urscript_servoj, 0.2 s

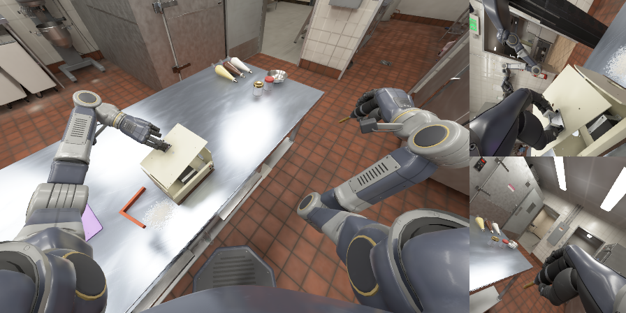R joints 24 37 23 124 23 -92 -22, 472 -420 370, 59 -15 -80, 77 -20 61, 27, tips 14 27 124, 24 69 125, 7 70 125, -10 43 56, -22 42 51. L joints 42 66 -49 49 102 -113 -131, 529 251 212, 25 -49 -84, 68 70 -20, 31, tips 16 -24 124, 23 -69 125, 7 -70 125, -10 -43 56, -22 -42 51. Torso joints 581. Base. Camera 109 -5 673, 59 -4 -81, -7 -100 0
servoj([0.4172, 0.6380, 0.4072, 2.1646, 0.3969, -1.6012, -0.3798]) # right
rq_move(182) # right
set_thumb([0.014, 0.027, 0.124]) # right
set_index([0.024, 0.069, 0.125]) # right
set_middle([0.007, 0.070, 0.125]) # right
set_ring([-0.010, 0.043, 0.056]) # right
set_little([-0.022, 0.042, 0.051]) # right
servoj([0.7382, 1.1451, -0.8583, 0.8557, 1.7855, -1.9747, -2.2780]) # left
rq_move(172) # left
set_thumb([0.016, -0.024, 0.124]) # left
set_index([0.023, -0.069, 0.125]) # left
set_middle([0.007, -0.070, 0.125]) # left
set_ring([-0.010, -0.043, 0.056]) # left
set_little([-0.022, -0.042, 0.051]) # left
set_torso([0.581])
set_base([0.000, 0.000, 0.0000])

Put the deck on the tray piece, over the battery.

servoj([0.4182, 0.6348, 0.4085, 2.1672, 0.3997, -1.6006, -0.3806]) # right
rq_move(221) # right
set_thumb([0.018, 0.057, 0.113]) # right
set_index([0.022, 0.055, 0.121]) # right
set_middle([0.006, 0.053, 0.118]) # right
set_ring([-0.011, 0.043, 0.056]) # right
set_little([-0.021, 0.042, 0.051]) # right
servoj([0.7617, 1.1332, -0.9508, 0.8341, 1.8295, -1.9283, -2.3383]) # left
rq_move(212) # left
set_thumb([0.020, -0.061, 0.109]) # left
set_index([0.021, -0.054, 0.121]) # left
set_middle([0.006, -0.048, 0.114]) # left
set_ring([-0.010, -0.043, 0.055]) # left
set_little([-0.021, -0.041, 0.051]) # left
set_torso([0.582])
set_base([0.000, 0.000, -0.0001])
